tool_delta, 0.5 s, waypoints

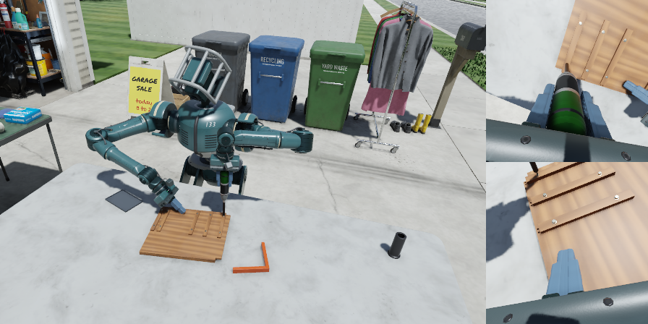R -226 900 1090, 68 70 -20, -27 0 -96, 0. L -43 733 1068, 0 100 0, -100 0 1, 35. Base. Camera 930, 2 51 86, 100 -4 0

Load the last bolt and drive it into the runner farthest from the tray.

R497500504500499500500 L500500503500500500465 B500500500
